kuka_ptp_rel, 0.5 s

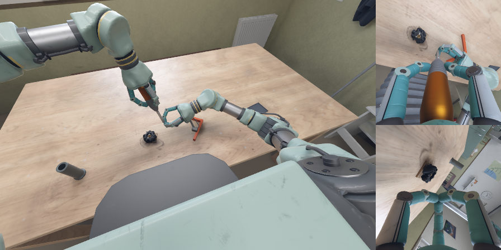R joints 38 38 -48 96 -88 65 97, 471 -40 852, 0 93 -37, 0 37 93, 0, tips 0 -8 132, 7 4 132, -6 4 132. L joints 102 16 -95 91 -99 95 11, 482 -15 996, -8 -19 -98, 83 -55 4, 29, tips 0 21 146, 19 -15 145, -20 -10 145. Torso joints 332. Base. Camera 95 -25 1356, 54 -19 -82, -33 -94 0

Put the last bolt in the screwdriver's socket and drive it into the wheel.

R: GRIP(40.1)
R: SET_thumb({thumb_x 0.0, thumb_y -23.9, thumb_z 4.1})
R: SET_index({index_x 21.4, index_y 11.8, index_z 3.4})
R: SET_middle({middle_x -21.1, middle_y 12.3, middle_z 3.3})
L: GRIP(13.6)
